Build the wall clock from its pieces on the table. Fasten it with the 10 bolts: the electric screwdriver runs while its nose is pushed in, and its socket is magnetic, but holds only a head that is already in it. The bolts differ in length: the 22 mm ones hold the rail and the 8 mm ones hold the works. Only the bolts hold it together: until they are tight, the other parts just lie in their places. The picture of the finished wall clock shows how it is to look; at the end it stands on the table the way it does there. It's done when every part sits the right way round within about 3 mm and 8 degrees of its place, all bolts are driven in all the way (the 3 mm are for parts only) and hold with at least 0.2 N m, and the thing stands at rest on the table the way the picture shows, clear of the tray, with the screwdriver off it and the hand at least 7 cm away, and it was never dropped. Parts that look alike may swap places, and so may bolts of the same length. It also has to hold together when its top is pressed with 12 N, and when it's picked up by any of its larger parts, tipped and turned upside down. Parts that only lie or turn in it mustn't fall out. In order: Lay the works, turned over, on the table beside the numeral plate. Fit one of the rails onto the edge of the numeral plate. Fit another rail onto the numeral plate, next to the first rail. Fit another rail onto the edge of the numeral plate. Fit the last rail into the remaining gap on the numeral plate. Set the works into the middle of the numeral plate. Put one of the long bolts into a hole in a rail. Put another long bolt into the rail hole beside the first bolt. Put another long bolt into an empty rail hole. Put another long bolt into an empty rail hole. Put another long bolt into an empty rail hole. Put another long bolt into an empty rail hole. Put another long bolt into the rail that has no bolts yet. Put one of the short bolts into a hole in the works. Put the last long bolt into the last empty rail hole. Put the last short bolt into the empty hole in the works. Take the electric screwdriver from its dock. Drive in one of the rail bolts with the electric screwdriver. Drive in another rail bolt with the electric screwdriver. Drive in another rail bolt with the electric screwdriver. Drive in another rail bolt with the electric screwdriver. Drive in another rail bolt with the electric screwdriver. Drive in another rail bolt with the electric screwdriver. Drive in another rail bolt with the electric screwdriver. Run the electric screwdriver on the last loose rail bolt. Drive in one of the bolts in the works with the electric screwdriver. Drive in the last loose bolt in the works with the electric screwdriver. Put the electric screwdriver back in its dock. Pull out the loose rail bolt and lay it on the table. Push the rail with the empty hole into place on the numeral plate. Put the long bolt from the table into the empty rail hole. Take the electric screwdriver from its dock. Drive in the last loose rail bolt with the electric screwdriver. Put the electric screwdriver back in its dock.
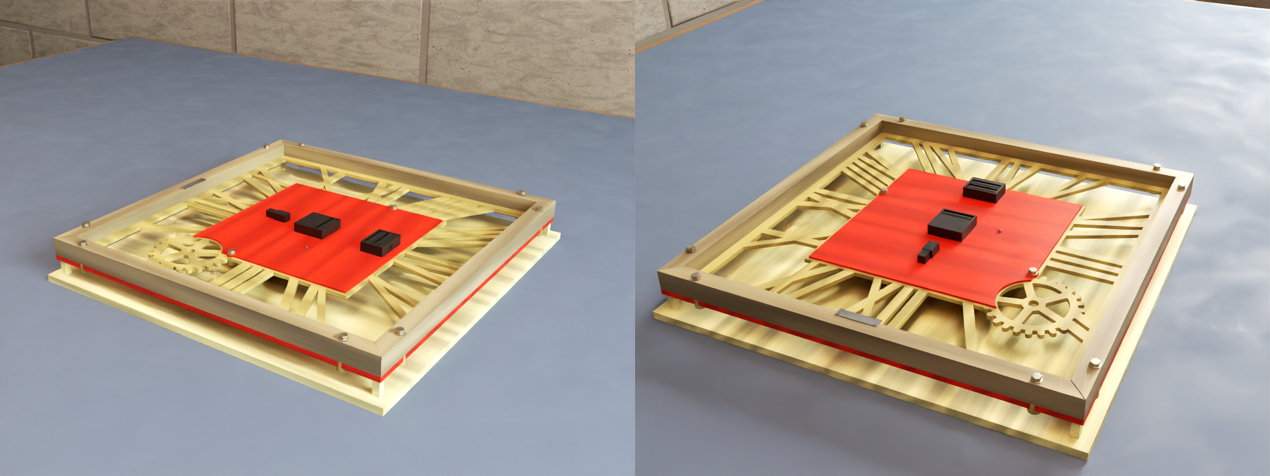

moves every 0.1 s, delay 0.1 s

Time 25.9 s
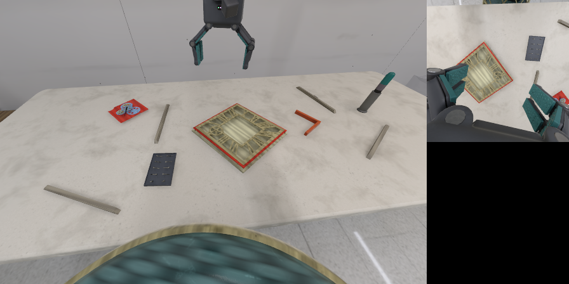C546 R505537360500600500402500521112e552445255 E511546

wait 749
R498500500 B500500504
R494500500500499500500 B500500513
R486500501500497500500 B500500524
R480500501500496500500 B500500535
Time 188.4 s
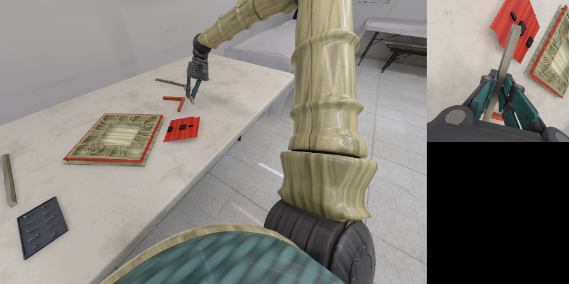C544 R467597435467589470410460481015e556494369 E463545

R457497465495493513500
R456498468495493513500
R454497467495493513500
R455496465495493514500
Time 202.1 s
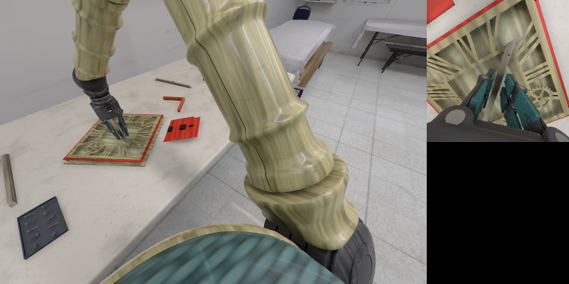C544 R400609378500600499426500433022e480476330 E463545

R500501500
R500500500500500500478
R500500500
hold
hold
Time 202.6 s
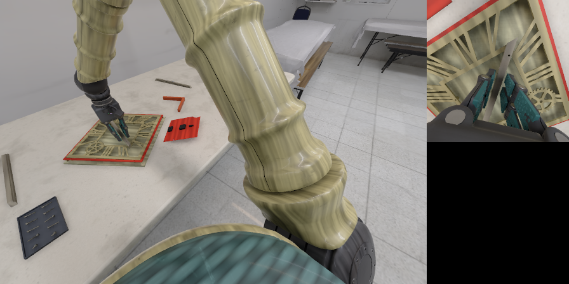C544 R400610378500600499426499433022e480476330 E463545

hold
hold
hold
hold
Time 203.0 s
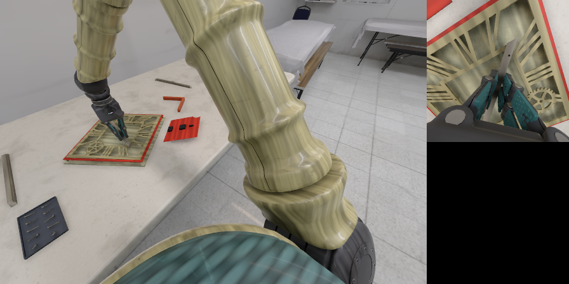C544 R400610378500600499426499433012e480476330 E463545

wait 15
R500498500
R500490499
R501481497500499500500e511492497
R504479489500493500500
R507483481500486500500
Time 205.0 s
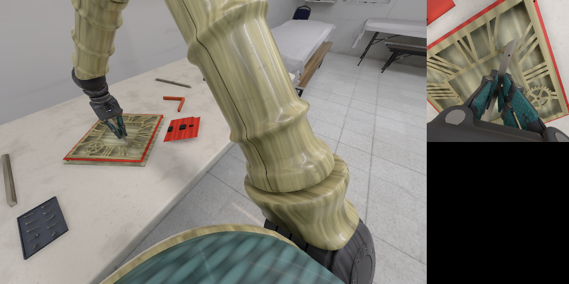C544 R401604377500600500427500432012e484473329 E463545

R507491475500482500500
R507497472500481500500
R507500472500481500500
R507500472499481500500
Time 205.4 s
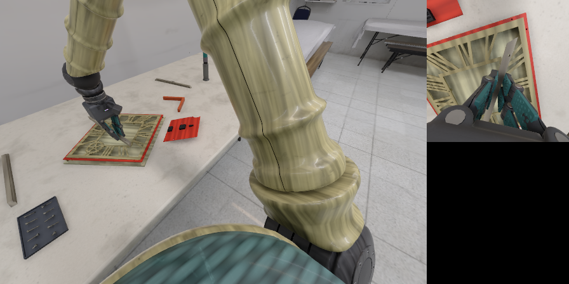C544 R404601366500600500448500415012e490468327 E463545

R508499472499482500500
R508499472500482500500
R507499471500481500500
R506500472500482500500
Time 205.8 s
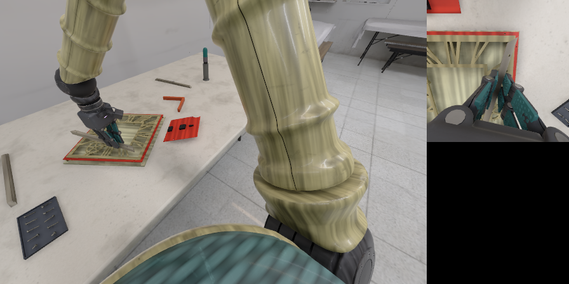C544 R407601354500600500473500404012e495465326 E463545

R505506478500485500500
R504513485500488500500
R502518493
R501517498499498500500
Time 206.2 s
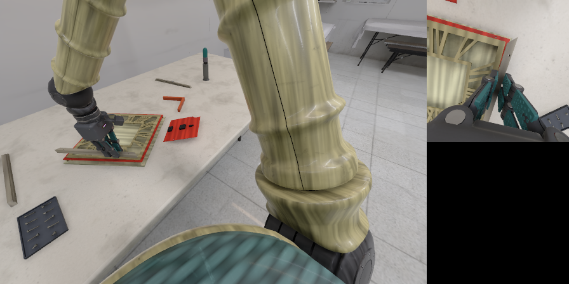C544 R409605346500600500494500400012e495466326 E463545

R501510499
R501503500
hold
hold
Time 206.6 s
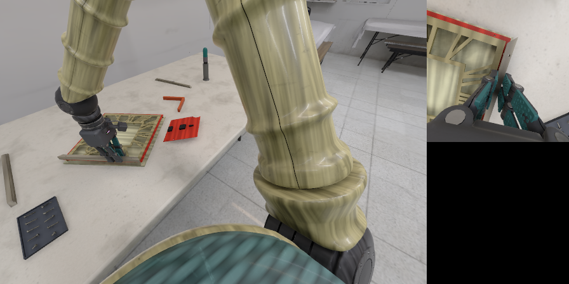C544 R409608346500600499495499400012e494467327 E463545

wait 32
R500500500
R499503502
R498505504501500500500
R499504504
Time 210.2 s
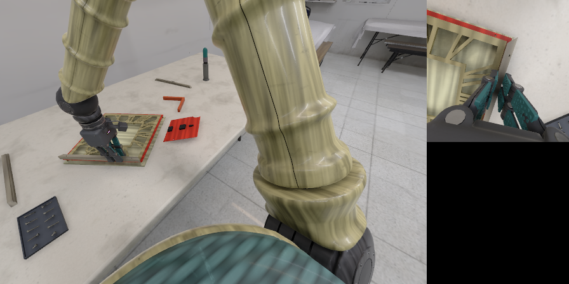C544 R409609346500600500494500400012e493468328 E463545

R500501503
R500500502500500500500
hold
hold
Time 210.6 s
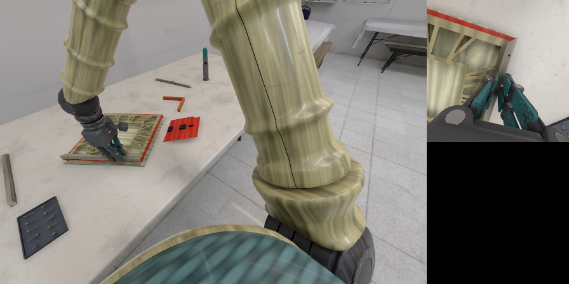C544 R409610347500600500494500400012e492468328 E463545

hold
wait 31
R501500500
R501501500
hold
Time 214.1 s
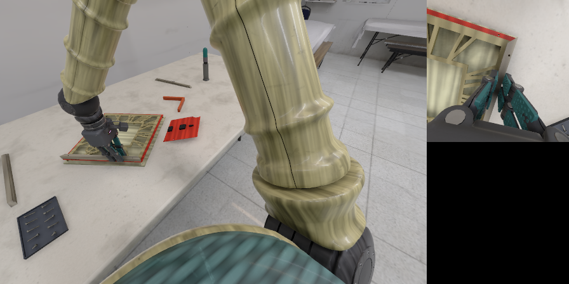C544 R409610347500600500494500400012e492468328 E463545

hold
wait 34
R500500500500500500515
R500500500500500500509
hold
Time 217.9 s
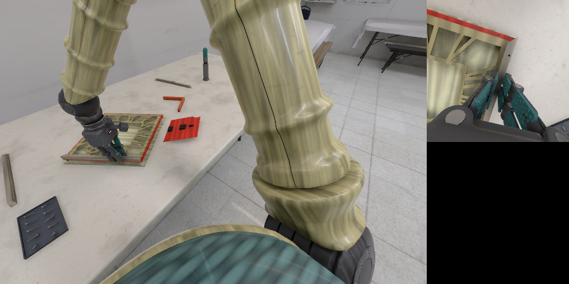C544 R409610347500600500494500400025e492468328 E463545

hold
hold
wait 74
R500498500
R501489500
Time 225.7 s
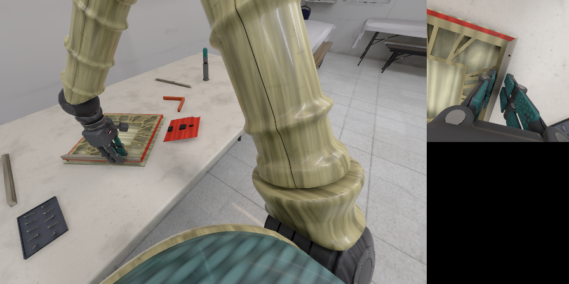C544 R409610347500600500494500400021e492468328 E463545

R499480500500500500515
R493471498500502500500e510492495
R483471495500504500500
R468483491500508500500
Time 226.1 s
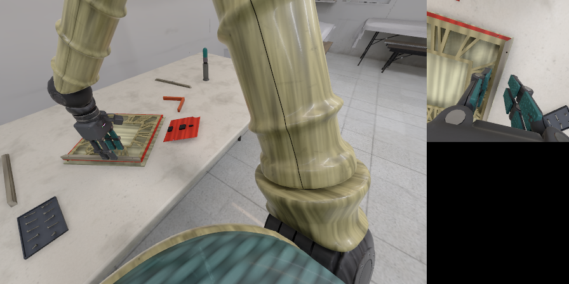C544 R405599347500600500491500400037e496465325 E463545

R455496485500511499500
R449502483500512499500
R450502483500512500500
R452501484500512501500
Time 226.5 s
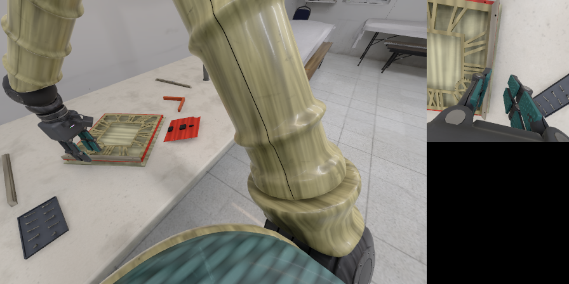C544 R385599341501600500474500403036e479469318 E463545

R451500484500511501500
R449500483500511501500e464518484
R449500482500512501500e468522493
R452500483500512501500e472525502
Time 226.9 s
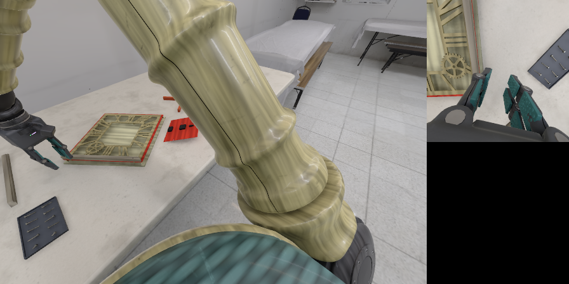C544 R363598334501600500458500409036e463477312 E463545

R454501485500512501500e475527510
R453501485500512501500e475531516
R451501485500512501500e473537517
R450502485500512501500e472542516
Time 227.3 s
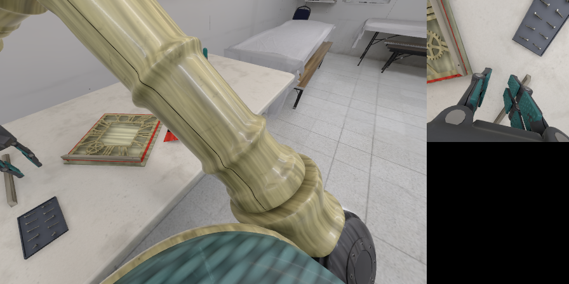C544 R343598327501600500442500418036e451491317 E463545

R451503485500511501500e471545513
R458510486501510501500e472544509
R467517489501508501500e477541508
R482521493500505501500e486531510
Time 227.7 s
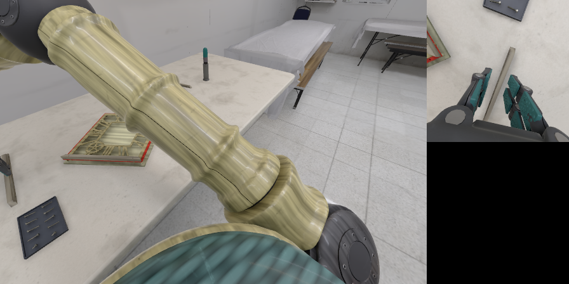C544 R324602322501600500431501428036e439510322 E463545

R494518499
R500510501
hold
hold
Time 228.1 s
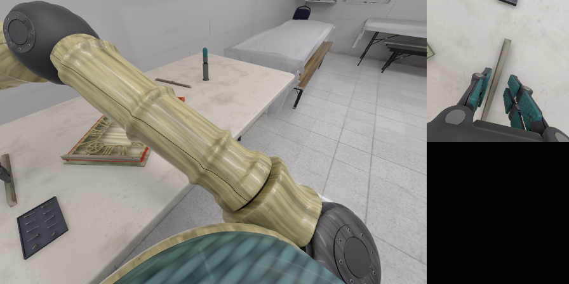C544 R323607321500600500429500429036e438515324 E463545

hold
hold
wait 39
R499504502500500500489
R496511506
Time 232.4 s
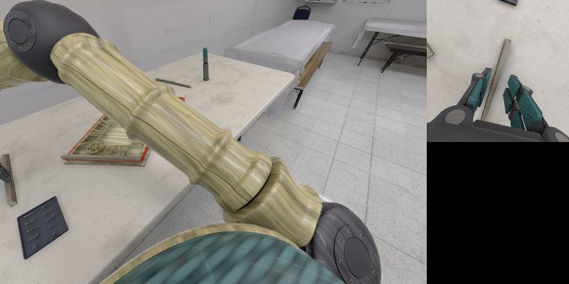C544 R323608321500600500429500429036e438515324 E463545

R494516508
R493517509
R495515506
R498513502
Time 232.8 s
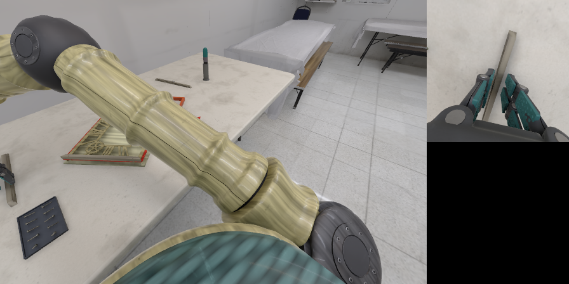C544 R320614325500600500429500429025e435521324 E463545

R500509500
R500504499
hold
hold
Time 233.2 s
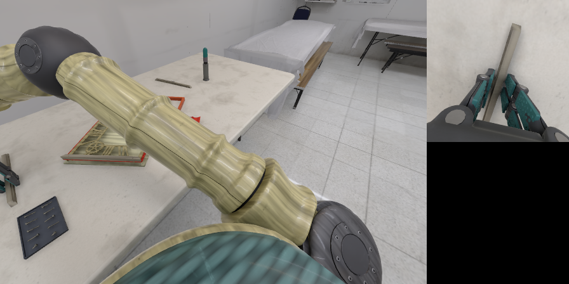C544 R320617325500600500429500429025e434522324 E463545

R501499500500500500475
hold
R500500500
hold
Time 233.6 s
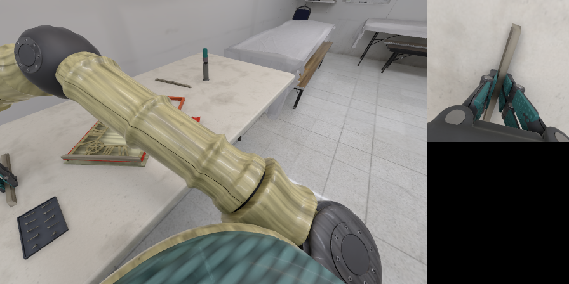C544 R320617325500600500429500429015e434522324 E463545

hold
hold
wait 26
R500494500
R501484501e504494502
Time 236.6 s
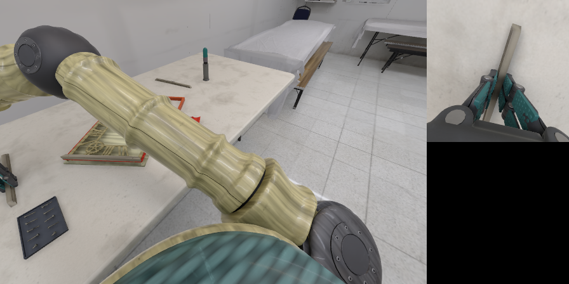C544 R320617325500600500429500429015e435522324 E463545

R505470504499500501500
R512458509497500503500
R522460517494501506500e536470529
R532473525491501509500
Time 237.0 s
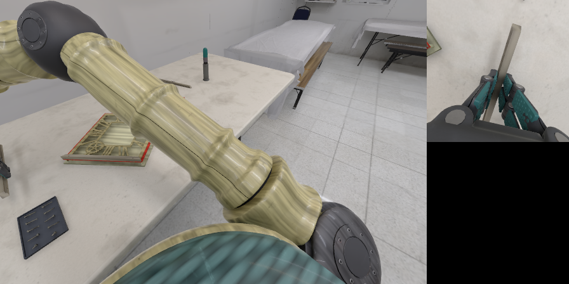C544 R325602329495600496429494430015e444511331 E463545

R539486532488501512500
R541492534487501513500e564491563
R541493535487501513500
R540494535487500512500
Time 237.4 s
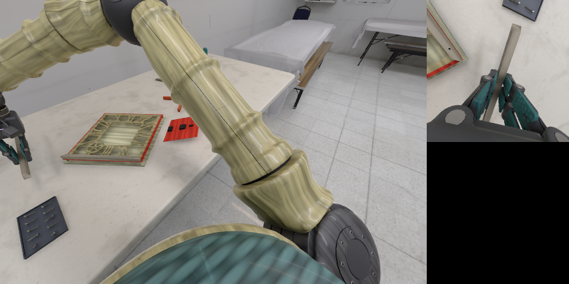C544 R342597342476595480432469434015e471506354 E463545

R540494534487500512500e566517556
R543496534487501512500
R544496533486501513500
R544495530486500513500
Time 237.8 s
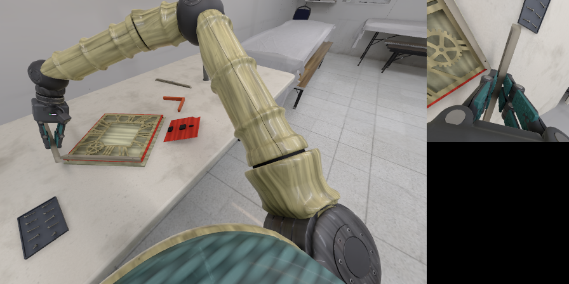C544 R360595356459584464439445442015e500514375 E463545

R543494530487500512500e569539538
R543495532487501512500
R544497533487501512500
R545498533487500513500e564551522
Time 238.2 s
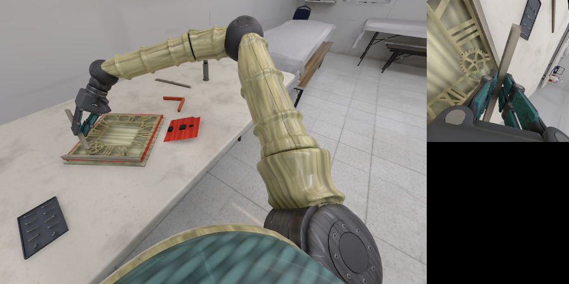C544 R379593369444567451451425455015e529530389 E463545

R543498532487500512500
R540498531487500512500
R531501524490500509500
R521507515494500506500
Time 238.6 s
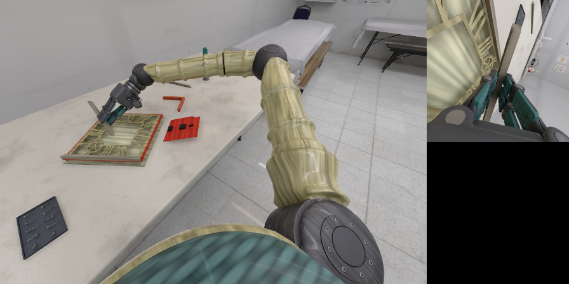C544 R396591382434547442465412469015e551548393 E463545

R510511506497499503500e512521503
R503511501
R500516500
R499524500
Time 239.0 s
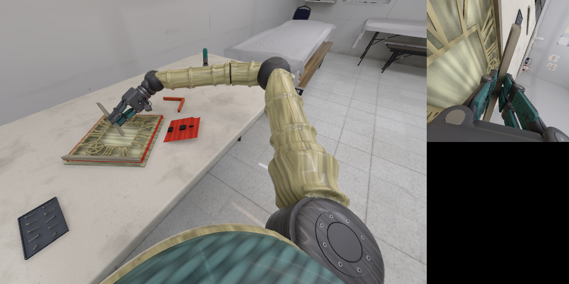C544 R399598383433544440467410471015e554555394 E463545

R500528500
R500526500
R500517500500501500500
R499507499
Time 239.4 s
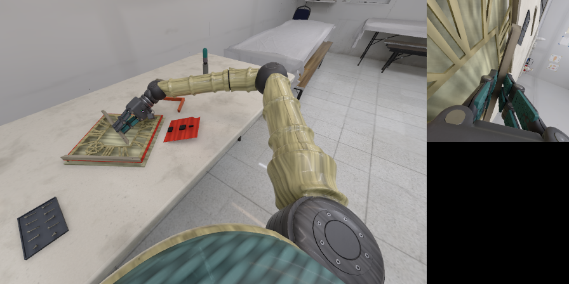C544 R399608384433544440467410471015e554560395 E463545

hold
hold
hold
hold
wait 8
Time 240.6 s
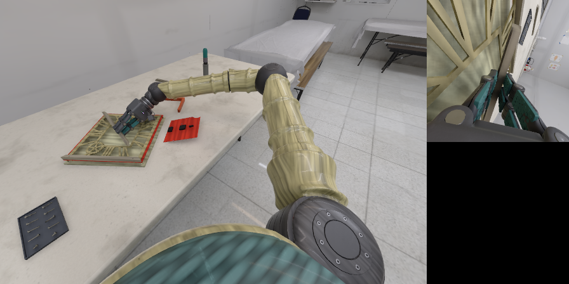C544 R399608383433544440467410471015e553560395 E463545

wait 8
R500500500
R500504500
R500509500500499500500
R499510499
R499507499
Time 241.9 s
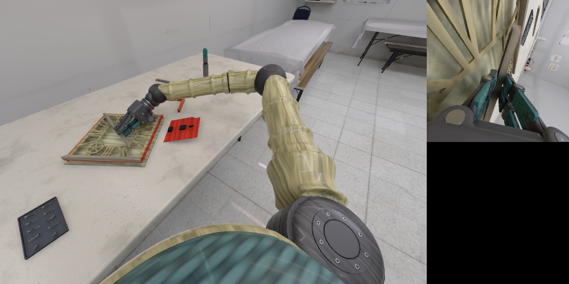C544 R399612383433544440467410471015e553561395 E463545

R500504499
R500501500500500500515
R500500500500500499505
hold
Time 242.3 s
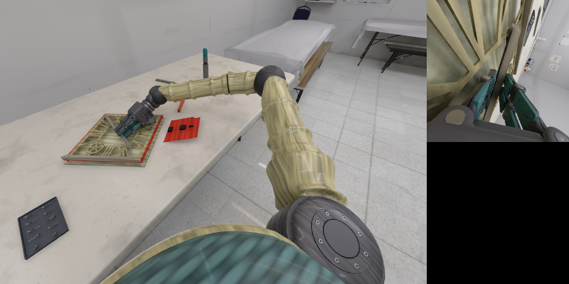C544 R399613384433544440467410471022e553562395 E463545

hold
R500500499
hold
R500501500
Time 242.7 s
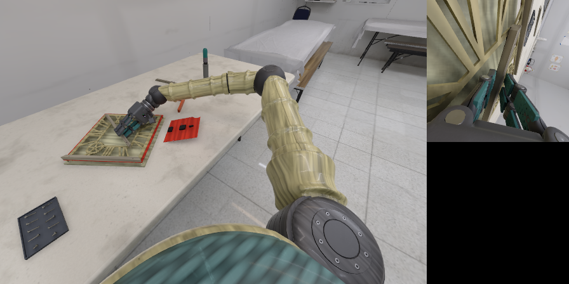C544 R399613383434544440467410471020e553562395 E463545

hold
R500500501
hold
hold
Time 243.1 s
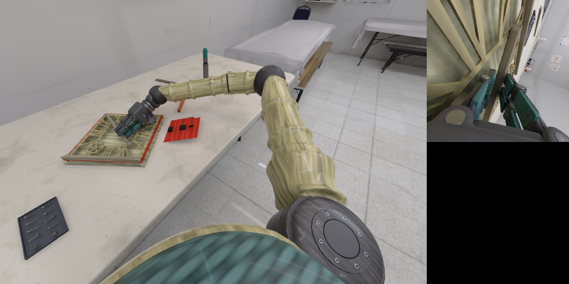C544 R399613384434544440467410471020e553562395 E463545

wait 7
R500500499500500500503
R502498502
R507496506500500500506e507503499
R511492509502500499500
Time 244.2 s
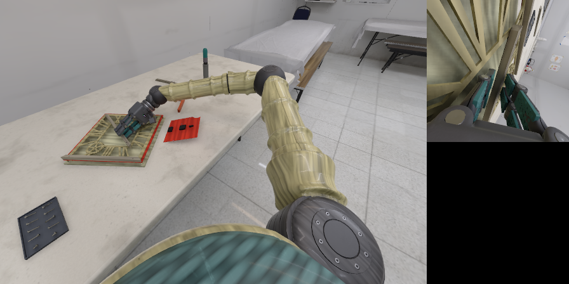C544 R400612385434544440467410471028e554562395 E463545

R513488510504500496500
R509485506507500492500
R504489501511500488500
R501490498513500486500
